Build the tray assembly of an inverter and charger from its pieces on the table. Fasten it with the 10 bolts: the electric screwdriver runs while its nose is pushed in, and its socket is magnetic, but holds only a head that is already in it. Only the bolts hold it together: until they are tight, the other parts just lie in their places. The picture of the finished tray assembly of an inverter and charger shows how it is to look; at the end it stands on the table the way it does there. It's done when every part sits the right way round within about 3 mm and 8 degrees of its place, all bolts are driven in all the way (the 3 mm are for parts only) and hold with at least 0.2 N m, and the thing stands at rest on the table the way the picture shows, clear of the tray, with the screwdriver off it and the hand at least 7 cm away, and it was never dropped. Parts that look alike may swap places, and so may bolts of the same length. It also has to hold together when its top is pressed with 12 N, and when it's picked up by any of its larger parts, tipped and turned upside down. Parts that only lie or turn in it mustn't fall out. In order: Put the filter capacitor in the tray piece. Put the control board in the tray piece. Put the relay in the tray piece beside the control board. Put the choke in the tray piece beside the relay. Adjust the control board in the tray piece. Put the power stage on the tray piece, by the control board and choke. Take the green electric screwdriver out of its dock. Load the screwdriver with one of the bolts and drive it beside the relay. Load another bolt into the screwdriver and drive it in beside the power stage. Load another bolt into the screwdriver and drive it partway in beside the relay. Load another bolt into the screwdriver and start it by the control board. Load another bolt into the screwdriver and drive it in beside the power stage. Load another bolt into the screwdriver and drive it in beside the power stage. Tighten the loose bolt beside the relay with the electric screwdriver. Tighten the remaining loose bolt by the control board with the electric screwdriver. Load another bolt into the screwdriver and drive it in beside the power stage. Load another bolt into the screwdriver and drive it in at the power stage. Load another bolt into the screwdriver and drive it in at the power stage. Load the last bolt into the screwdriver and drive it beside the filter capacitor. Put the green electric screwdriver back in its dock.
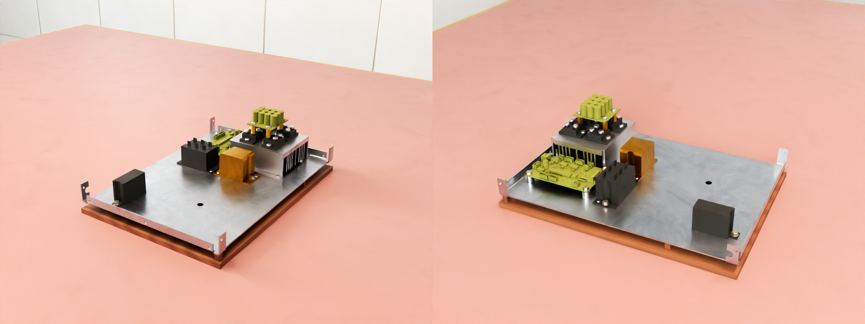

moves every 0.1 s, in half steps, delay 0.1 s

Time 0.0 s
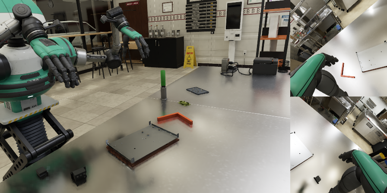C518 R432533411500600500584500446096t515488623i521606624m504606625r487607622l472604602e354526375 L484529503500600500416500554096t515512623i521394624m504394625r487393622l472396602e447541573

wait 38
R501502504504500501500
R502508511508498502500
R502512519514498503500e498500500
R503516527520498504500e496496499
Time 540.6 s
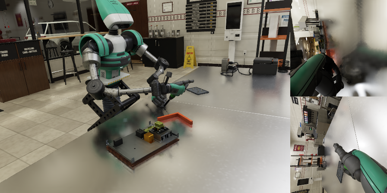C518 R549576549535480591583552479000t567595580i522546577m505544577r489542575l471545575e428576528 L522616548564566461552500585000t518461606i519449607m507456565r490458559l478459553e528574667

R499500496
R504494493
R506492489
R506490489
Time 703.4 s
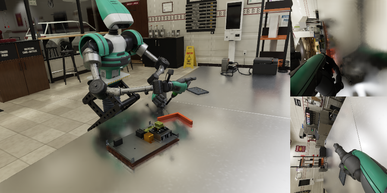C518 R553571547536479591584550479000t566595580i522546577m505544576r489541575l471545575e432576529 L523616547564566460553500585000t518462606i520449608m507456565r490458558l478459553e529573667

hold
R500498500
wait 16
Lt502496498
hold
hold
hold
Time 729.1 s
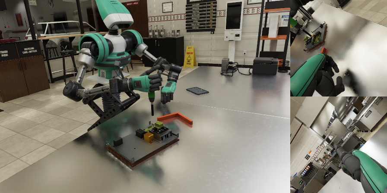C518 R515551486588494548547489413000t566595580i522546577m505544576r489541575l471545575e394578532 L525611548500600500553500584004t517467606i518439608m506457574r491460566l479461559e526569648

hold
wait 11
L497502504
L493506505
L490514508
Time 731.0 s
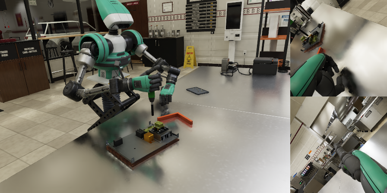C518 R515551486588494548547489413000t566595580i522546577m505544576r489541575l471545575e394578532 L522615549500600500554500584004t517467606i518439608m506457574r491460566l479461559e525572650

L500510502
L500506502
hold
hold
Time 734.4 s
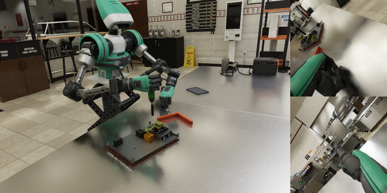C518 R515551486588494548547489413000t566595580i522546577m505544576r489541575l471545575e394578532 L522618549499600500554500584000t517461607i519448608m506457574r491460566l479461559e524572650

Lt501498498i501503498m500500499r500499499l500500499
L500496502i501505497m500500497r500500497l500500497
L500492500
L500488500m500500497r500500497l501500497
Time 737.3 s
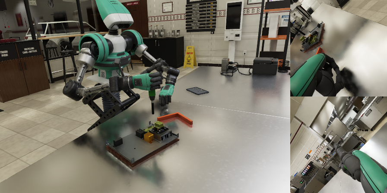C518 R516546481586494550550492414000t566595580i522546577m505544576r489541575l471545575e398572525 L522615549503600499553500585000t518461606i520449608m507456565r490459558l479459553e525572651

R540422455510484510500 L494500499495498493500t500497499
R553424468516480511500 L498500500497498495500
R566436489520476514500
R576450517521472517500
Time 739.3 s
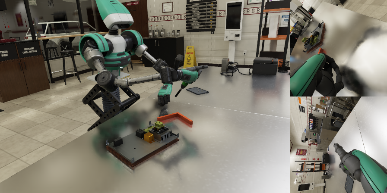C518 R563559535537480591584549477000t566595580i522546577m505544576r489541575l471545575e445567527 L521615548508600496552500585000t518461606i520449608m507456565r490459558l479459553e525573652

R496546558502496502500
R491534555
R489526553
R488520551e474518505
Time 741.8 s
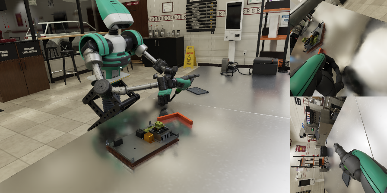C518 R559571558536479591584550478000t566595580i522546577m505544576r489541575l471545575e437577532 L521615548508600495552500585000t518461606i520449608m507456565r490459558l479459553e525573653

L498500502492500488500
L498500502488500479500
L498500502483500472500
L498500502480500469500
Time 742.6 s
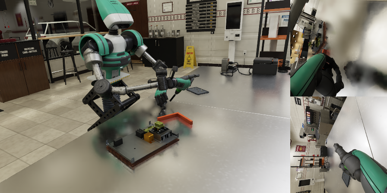C518 R559571558536479591584550479000t566595580i522546577m505544576r489541575l471545575e437577532 L522615548543586474552500586000t518461606i520449608m507456565r490459558l479459553e523578663

L498502502480502467500
L498502502480500469500
L498502502483500472500
L498500502488500479500
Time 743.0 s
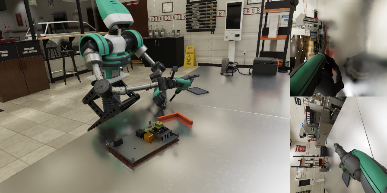C518 R559571558536479591584550479000t566595580i522546577m505544576r489541575l471545575e437577532 L522615547560571463552500585000t518461606i520449608m507456565r490459558l479459553e519582668

L498498502493500486500
hold
L500500500498500498500
L500500500
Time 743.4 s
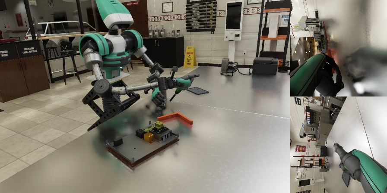C518 R559571558536479591584550478000t566595580i522546577m505544576r489541575l471545575e437577532 L522615547564566461552500585000t518461606i520449608m507456565r490459558l479459553e518583669

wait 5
L500500500
hold
L500502500
L500502500
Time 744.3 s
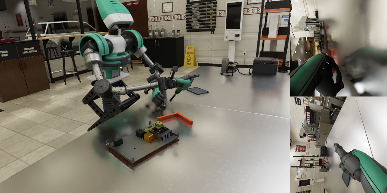C518 R559571558536479591584550478000t566595580i522546577m505544576r489541575l471545575e437577532 L523615547565565461552500585000t518461606i520449608m507456565r490459558l479459553e518584669

L500502500
hold
L500500500
L500502502
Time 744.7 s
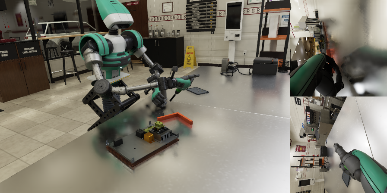C518 R559571558536479591584550478000t566595580i522546577m505544576r489541575l471545575e437577532 L523616547565565461552500585000t518461606i520449608m507456565r490459558l479459553e517584669

hold
L500502502
L500502500
L500504500
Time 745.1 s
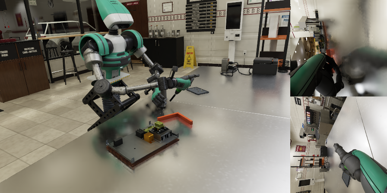C518 R559571558536479591584550478000t566595580i522546577m505544576r489541575l471545575e437577532 L523616547565565460552500585000t518461606i520449608m507456565r490459558l479459553e517584669

L500498500i500504498
Lt500497499
hold
Lt500497498
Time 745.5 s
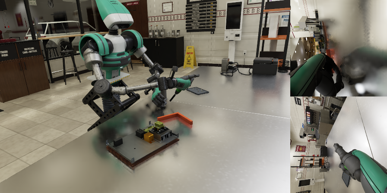C518 R559571558536479591584550478000t566595580i522546577m505544576r489541575l471545575e437577532 L523616547565565461552500585000t518461607i519449608m507456565r490459558l479459553e517584669

hold
hold
hold
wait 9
R493498493 L498500502
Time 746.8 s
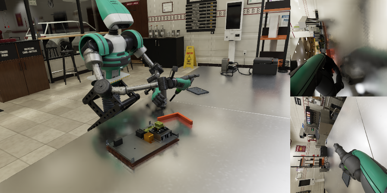C518 R559571558536479591584550478000t566595580i522546577m505544576r489541575l471545575e437577532 L523616547565565461552500585000t518461606i519449608m507456565r490459558l479459553e517584669

R488500479 L498502502500500502500
R480502467
R478502459 L500500500
R475502460
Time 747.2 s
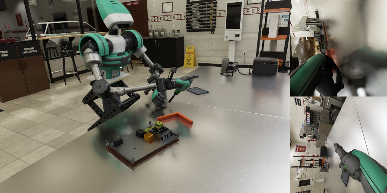C518 R556571552536479591584550478000t566595580i522546577m505544576r489541575l471545575e434577531 L523616547564566460552500585000t518462606i519449608m507456565r490459558l479459553e517584669

R477500465
R480502480
R487504491
R493506503
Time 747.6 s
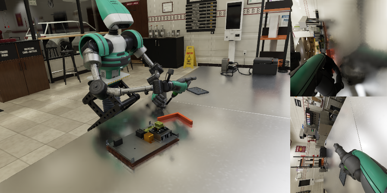C518 R552572547536479591584550478000t566595580i522546577m505544576r489541575l471545575e431577530 L523616547564566460552500585000t518462606i519449608m507456565r490459558l479459553e517584669

R495506505
R493506505
R493508505
R493508507
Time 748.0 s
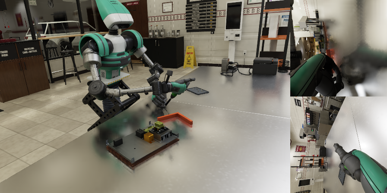C518 R550574548536479591584550478000t566595580i522546577m505544576r489541575l471545575e430578530 L523616547564566460552500585000t518462606i519449608m507456565r490459558l479459553e517584669

R494508511
R494510511
R494512509
R493512505 Lt499497499
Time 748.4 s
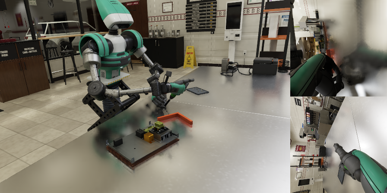C518 R549575549535480591584549478000t566595580i522546577m505544576r489541575l471545575e429578531 L522616548564566460552500585000t518462606i519449608m507456565r490459558l479459553e517584669

R493508503
hold
R497508504
hold
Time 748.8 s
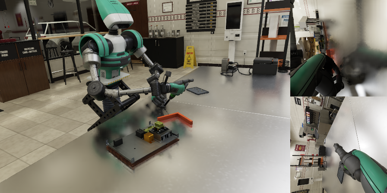C518 R549576549535480591584550478000t566595580i522546577m505544576r489541575l471545575e428578531 L522616548564566460552500585000t518462606i519449608m507456565r490459558l479459553e517584669

R500508502 Lt500496498i501503498
R500506500502502500500
R498506502
R495504503
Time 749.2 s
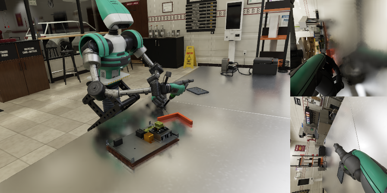C518 R549576549535480591584550478000t566595580i522546577m505544576r489541575l471545575e428579531 L522616548564566460552500585000t519461606i520450607m507456565r490459558l479459553e517584669

R497504504
hold
R498506502 L502500498
R501502496
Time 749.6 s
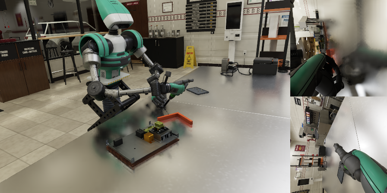C518 R549575550535480591584550478000t566595580i522546577m505544576r489541575l471545575e428579531 L522616548564566460552500585000t519462606i520450607m507456565r490459558l479459553e517584669

R504496491
R506492491
R506490491i500500497
R508486491
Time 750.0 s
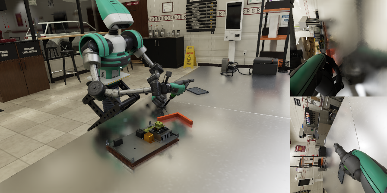C518 R550574548536479591584550478000t566595580i522546577m505544576r489541575l471545575e429578530 L523616547564566460552500585000t518461606i520449608m507456565r490459558l479459553e517584669

R507482493
R509480494
R511482494 Li500503498r499499500
R509486496
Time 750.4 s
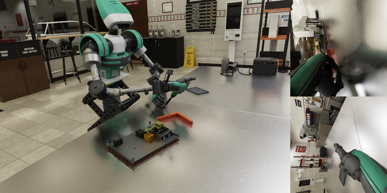C518 R552571546536479591584550478000t566595580i522546577m505544576r489541575l471545575e431577530 L523616547564566460552500585000t518461606i520450608m507456565r490458558l479459553e517584669

hold
hold
Lt500497499
hold
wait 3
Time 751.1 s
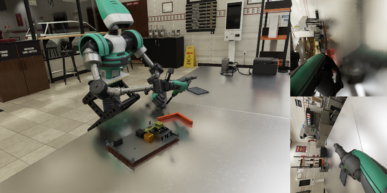C518 R553570546536479591584550478000t566595580i522546577m505544576r489541575l471545575e432576530 L523616547564566460552500585000t518460606i519450607m507456565r490458558l478459553e517584669

hold
hold
hold
hold
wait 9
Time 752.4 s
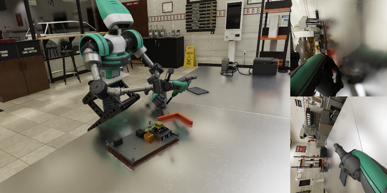C518 R553570546536479591584550478000t566595580i522546577m505544576r489541575l471545575e432576530 L523616547564566460552500585000t518460606i519450607m507456565r490458558l478459553e517584669

hold
hold
hold
hold
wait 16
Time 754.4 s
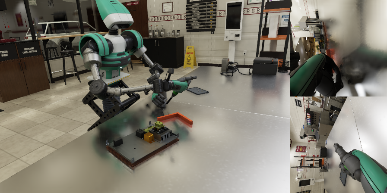C518 R553570546536479591584550478000t566595580i522546577m505544576r489541575l471545575e432576530 L523616547564566460552500585000t518460606i519450607m507456565r490458558l478459553e517584669

hold
hold
hold
hold
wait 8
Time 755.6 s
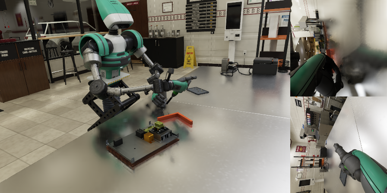C518 R553570546536479591584550478000t566595580i522546577m505544576r489541575l471545575e432576530 L523616547564566460552500585000t518460606i519450607m507456565r490458558l478459553e517584669

hold
hold
hold
hold
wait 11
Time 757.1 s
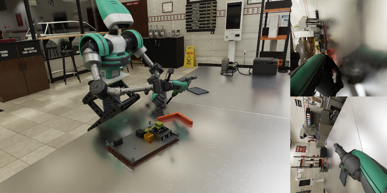C518 R553570546536479591584550478000t566595580i522546577m505544576r489541575l471545575e432576530 L523616547564566460552500585000t518460606i519450607m507456565r490458558l478459553e517584669

hold
hold
hold
hold
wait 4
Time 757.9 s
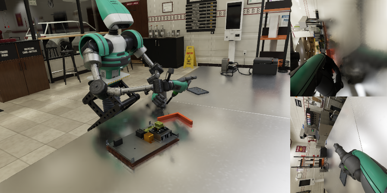C518 R553570546536479591584550478000t566595580i522546577m505544576r489541575l471545575e432576530 L523616547564566460552500585000t518460606i519450607m507456565r490458558l478459553e517584669

hold
hold
hold
hold
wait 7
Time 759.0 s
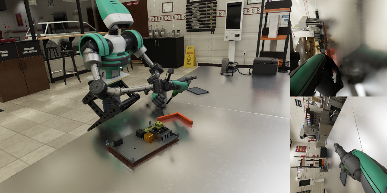C518 R553570546536479591584550478000t566595580i522546577m505544576r489541575l471545575e432576530 L523616547564566460552500585000t518460606i519450607m507456565r490458558l478459553e517584669

hold
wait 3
R500494500 L500496502i500501499m500500502r500500501
R503490496 L499490504500498500500t500498500i500499500m500502504r500502503l500500502
R500480488496504499500 L507476507497494505500t500504501i499493501m500501507r500500504l501502504
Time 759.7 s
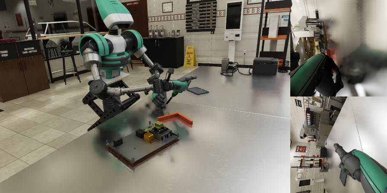C518 R553570546536479591584550478000t566595580i522546577m505544576r489541575l471545575e432576529 L523616548564566460552500585000t518460606i519450607m507456566r490458559l478459553e517584670

R492468478493508496500 L519464516494488511500t500500501i500497501m500500506r500499504l500501503
R479458461487514493500e464486476 L538452524488482518500t500505500i499493500m500499504r500499503l500500503
R466454446484520491500 L555446532485474525500t500501500i500499500m500500502r500500502l500500502
R454458434482524488500 L568444536481466531500t500504500i499496500m500500502
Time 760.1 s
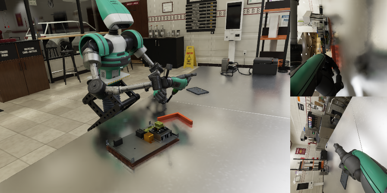C518 R550563538544484588584544466000t566595580i522546577m505544576r489541575l471545575e426574525 L530607552560571463540513591000t518463606i519443608m507457573r490458564l478460558e518583675

R446462426482526488500 L573442541481462533500t500501500i500499500r500501501
R443470421480526488500e429486486 L574446548481460533500t500503500i499497500l500501501
R443476421480526486500 L575450552481456535500t500501500i500499500r500501501
R443482421480524486500 L576458558483452535500t500502500i500498500
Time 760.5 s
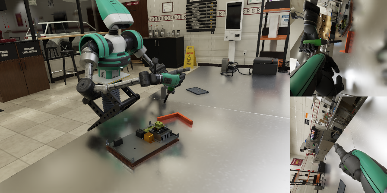C518 R539557521559490580579529446000t566595580i522546577m505544576r489541575l471545575e412571522 L545596562551580468507533594002t517465606i518441608m507457574r490459565l478461559e517584682

R441484419480524488500 L575464562483450535500i500499500r500501501
R439484416480526486500e447498508 L572472566485448534500t500502500i500498500l501500500
R437488416480526486500 L570480567487444534500
R439492418480528486500 L566488568489442534500
